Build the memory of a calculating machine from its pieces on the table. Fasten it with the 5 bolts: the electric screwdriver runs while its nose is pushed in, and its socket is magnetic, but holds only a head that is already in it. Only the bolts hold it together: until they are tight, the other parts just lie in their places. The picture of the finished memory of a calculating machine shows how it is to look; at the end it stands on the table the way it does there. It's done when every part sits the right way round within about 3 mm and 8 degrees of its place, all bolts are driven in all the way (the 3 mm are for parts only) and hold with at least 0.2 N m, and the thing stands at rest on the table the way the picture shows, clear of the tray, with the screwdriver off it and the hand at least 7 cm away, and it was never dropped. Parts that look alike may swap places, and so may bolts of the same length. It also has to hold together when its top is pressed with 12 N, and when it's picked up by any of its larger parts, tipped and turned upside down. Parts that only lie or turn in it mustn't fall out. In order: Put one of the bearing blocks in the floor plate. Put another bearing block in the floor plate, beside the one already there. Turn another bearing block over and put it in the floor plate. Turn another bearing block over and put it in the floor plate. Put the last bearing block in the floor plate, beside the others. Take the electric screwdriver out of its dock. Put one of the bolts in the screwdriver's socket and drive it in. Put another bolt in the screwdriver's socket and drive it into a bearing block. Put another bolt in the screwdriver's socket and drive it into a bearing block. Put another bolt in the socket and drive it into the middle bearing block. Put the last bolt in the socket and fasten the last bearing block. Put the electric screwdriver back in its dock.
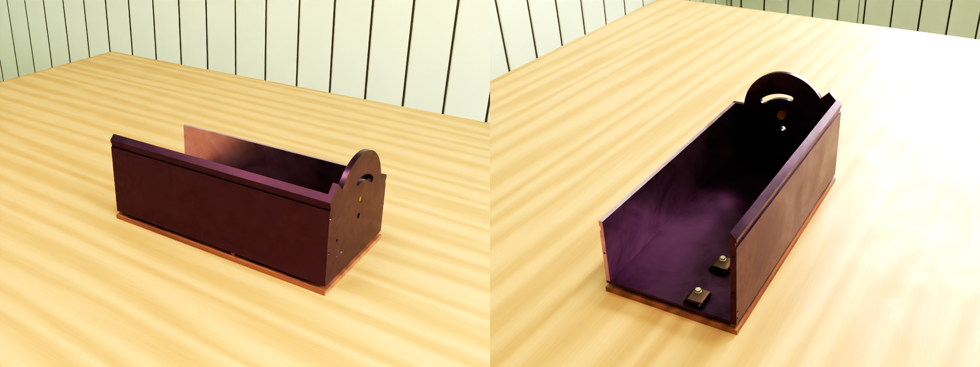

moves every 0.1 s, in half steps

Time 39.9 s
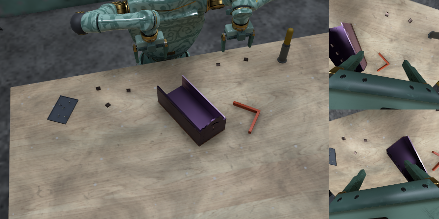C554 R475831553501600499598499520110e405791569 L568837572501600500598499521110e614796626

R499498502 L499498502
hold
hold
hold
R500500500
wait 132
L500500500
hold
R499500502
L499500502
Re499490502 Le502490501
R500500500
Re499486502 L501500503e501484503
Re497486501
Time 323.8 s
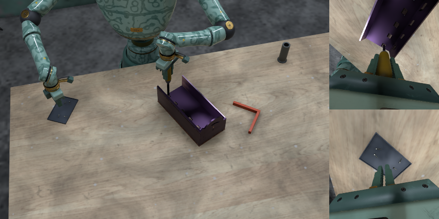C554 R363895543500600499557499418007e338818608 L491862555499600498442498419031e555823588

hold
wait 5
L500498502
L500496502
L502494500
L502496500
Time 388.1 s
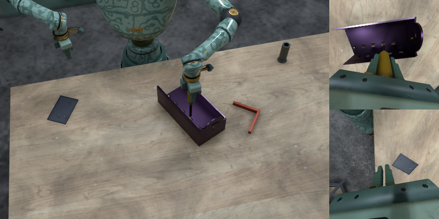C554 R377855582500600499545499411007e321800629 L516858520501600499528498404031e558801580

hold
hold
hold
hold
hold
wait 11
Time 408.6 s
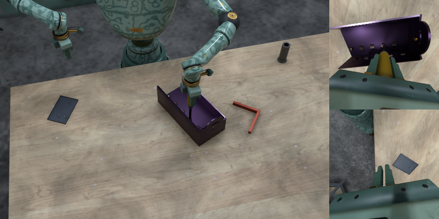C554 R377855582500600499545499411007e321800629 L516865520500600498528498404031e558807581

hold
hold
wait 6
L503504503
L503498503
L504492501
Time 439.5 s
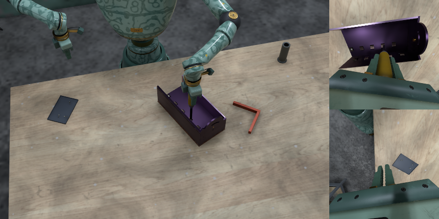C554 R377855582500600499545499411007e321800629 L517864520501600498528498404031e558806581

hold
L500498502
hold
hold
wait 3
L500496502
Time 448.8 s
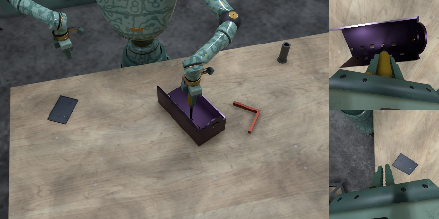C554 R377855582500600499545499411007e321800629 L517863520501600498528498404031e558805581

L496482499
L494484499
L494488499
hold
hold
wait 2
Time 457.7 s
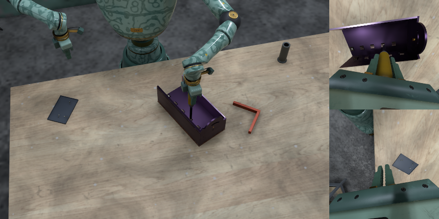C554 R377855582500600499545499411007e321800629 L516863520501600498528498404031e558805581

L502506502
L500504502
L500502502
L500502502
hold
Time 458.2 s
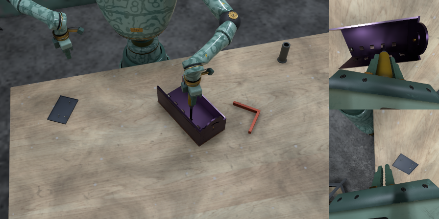C554 R377855582500600499545499411007e321800629 L517864521501600498528498404031e558806581

hold
L500502500
hold
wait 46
L500500500
L502500500
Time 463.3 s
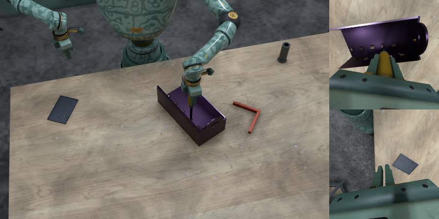C554 R377855582500600499545499411007e321800629 L517864520501600498528498404031e558806581

L502500502
hold
L499500504
hold
L498500502
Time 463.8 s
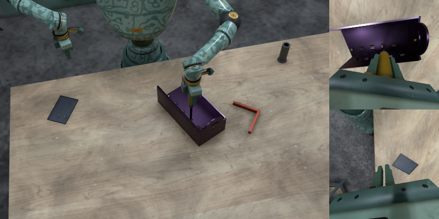C554 R377855582500600499545499411007e321800629 L517864521500600498528498404031e558806582

L498498500
L498496498500502500500
R500498502 L500496500500510500500
L500498500500520500500
L502498500498528500500
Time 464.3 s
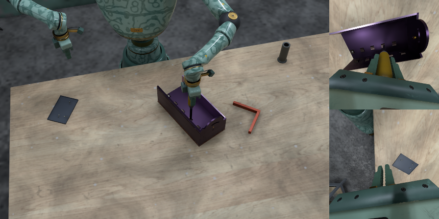C554 R377855582500600499545499411007e321800629 L516865521501600499518498402031e558806581

L502498500498528500500
L502498500500528500500
L500498500500528500500
L500498500498528500500
L500498502498528500500
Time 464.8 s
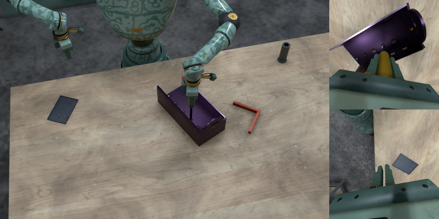C554 R377855582500600499545499411007e321800629 L516865521500600498491498400031e558807581

L502498502500528500500
L500498500500528500500
L500498500500528500500
L500498500500528500500
L500498500500528500500
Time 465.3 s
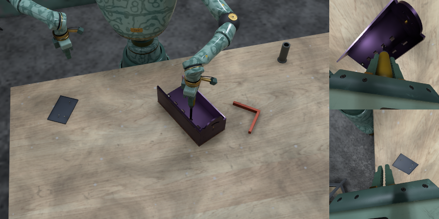C554 R377855582500600499545499411007e321800629 L516865521499600498466498406031e558808582

L500498502500528500500
L500498502498528500500
L500498500500528500500
L500498500500526500500
L500496500500526500500
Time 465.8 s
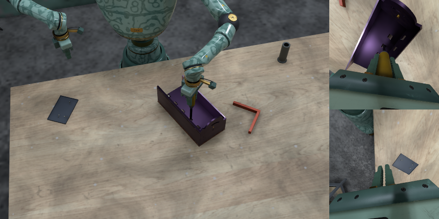C554 R377855582500600499545499411007e321800629 L516865521499600498443498418031e557809582

L500496502500528500500
L498496500500528500500
L498496500500528500500
L500496502500526500500
L500498502500518500500
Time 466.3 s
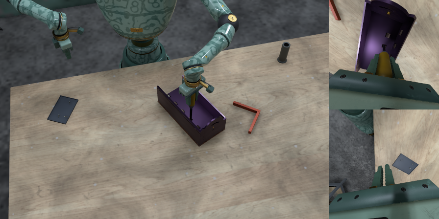C554 R377855582500600499545499411007e321800629 L516865521499600498424498435031e557810582

L500500500
hold
hold
hold
hold
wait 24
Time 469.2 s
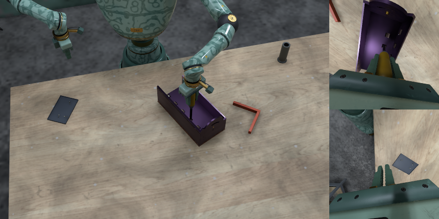C554 R377855582500600499545499411007e321800629 L516865521499600499424498436031e556810582

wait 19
L500502502
L500506502
L500508502
L500508500
L500508500
L500508500
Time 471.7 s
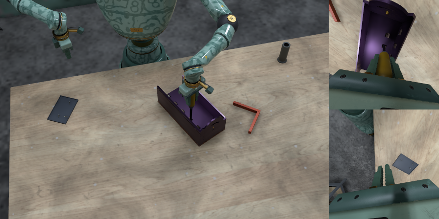C554 R377855582500600499545499411007e321800629 L516865521499600499423499436031e556810582

L500508502
L500510502
hold
hold
L500510500
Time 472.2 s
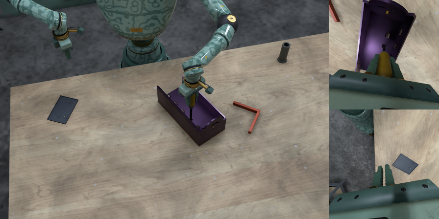C554 R377855582500600499545499411007e321800629 L516866521499600499423499436031e556811582

hold
hold
hold
L502510502
hold
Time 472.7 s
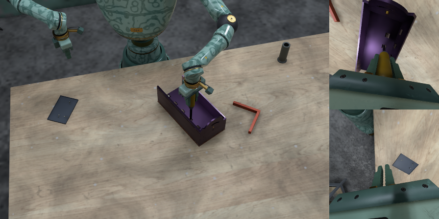C554 R377855582500600499545499411007e321800629 L516866521499600499423499436031e556811582

hold
hold
hold
hold
hold
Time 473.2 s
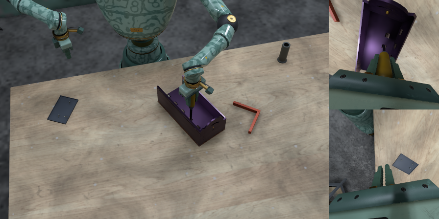C554 R377855582500600499545499411007e321800629 L516866521499600499423498436031e556811582

L500510502
hold
L500510502
hold
L500512500
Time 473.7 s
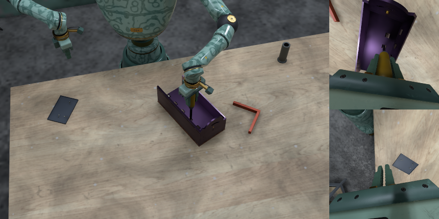C554 R377855582500600499545499411007e321800629 L516866521499600498423498436031e556811582

hold
hold
hold
hold
hold
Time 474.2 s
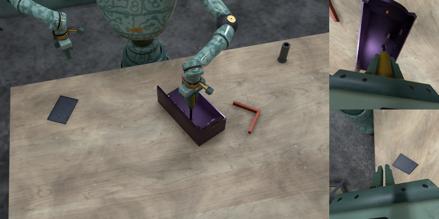C554 R377855582500600499545499411007e321800629 L516866521499600499423499436031e556811582

hold
hold
hold
hold
hold
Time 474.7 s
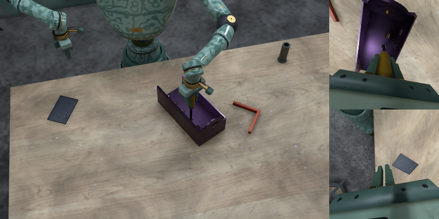C554 R377855582500600499545499411007e321800629 L516867521499600499423499436031e556811582

L500510502
hold
L502512502
hold
hold
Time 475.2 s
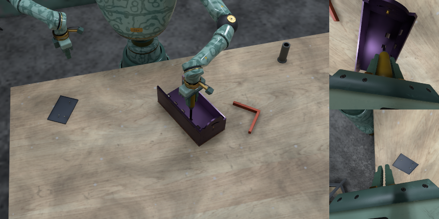C554 R377855582500600499545499411007e321800629 L516867521499600498424498435031e556811582

hold
hold
hold
hold
hold
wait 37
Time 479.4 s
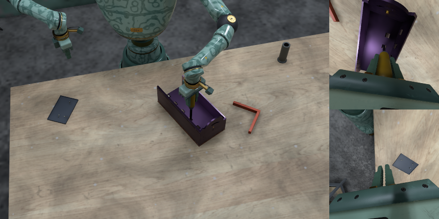C554 R377855582500600499545499411007e321800629 L516867521499600498424498436031e556811582

hold
hold
hold
hold
hold
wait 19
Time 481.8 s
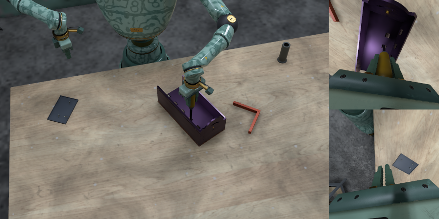C554 R377855582500600499545499411007e321800629 L516867521499600498424498436031e556811582

hold
hold
hold
hold
hold
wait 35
